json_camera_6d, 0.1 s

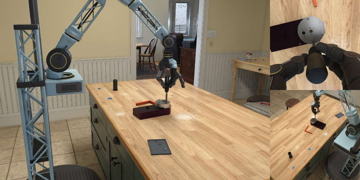R 208 -32 1614, 3 95 31, 98 -9 17, 19, tips 0 -23 175, 30 10 177, 0 20 177, -30 95 176. Camera 1362, 0 -96 -26
{"arm": {"position": [0.208, -0.032, 1.614], "rotation": [-0.189, -0.301, 0.935, 0.981, -0.087, 0.171], "gripper": 0.019, "thumb": [0.000, -0.023, 0.175], "index": [0.030, 0.010, 0.177], "middle": [0.000, 0.020, 0.177], "ring": [-0.030, 0.095, 0.176]}}

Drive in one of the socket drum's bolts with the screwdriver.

{"arm": {"position": [0.208, -0.029, 1.615], "rotation": [-0.190, -0.299, 0.935, 0.981, -0.086, 0.172], "gripper": 0.004, "thumb": [0.000, -0.005, 0.168], "index": [0.030, -0.005, 0.171], "middle": [0.000, 0.002, 0.170], "ring": [-0.030, 0.095, 0.176]}}
